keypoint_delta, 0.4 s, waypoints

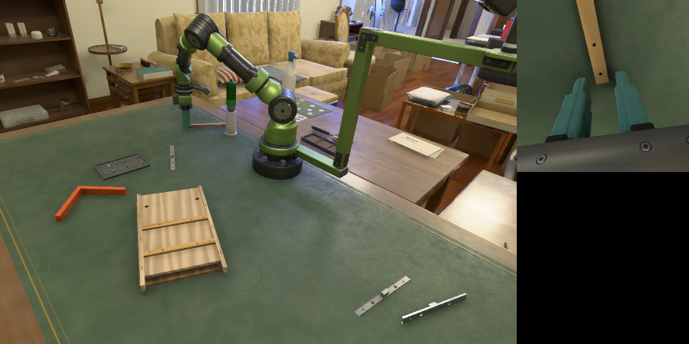R -262 543 1224, 0 100 0, 23 0 -97, 28. Camera 1331, 3 53 85, 100 -5 0

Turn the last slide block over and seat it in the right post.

R549467511
